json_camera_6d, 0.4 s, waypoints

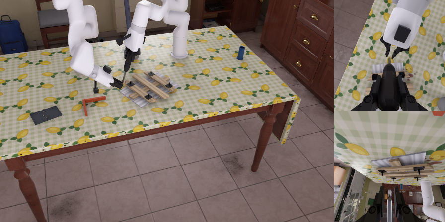R -271 -151 1805, 71 35 60, -35 -57 75, 20. L -196 -290 1737, -31 83 47, -63 -55 55, 31. Camera 1961, 3 -76 -65
{"right": {"position": [-0.271, -0.151, 1.805], "rotation": [-0.607, 0.744, 0.280, -0.350, -0.567, 0.746], "gripper": 0.020}, "left": {"position": [-0.196, -0.290, 1.737], "rotation": [-0.713, 0.124, -0.690, -0.630, -0.546, 0.552], "gripper": 0.031}}

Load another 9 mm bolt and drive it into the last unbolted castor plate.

{"right": {"position": [-0.317, -0.142, 1.792], "rotation": [-0.562, 0.815, 0.140, -0.450, -0.444, 0.775], "gripper": 0.009}, "left": {"position": [-0.190, -0.290, 1.735], "rotation": [-0.716, 0.134, -0.685, -0.631, -0.544, 0.553], "gripper": 0.000}}
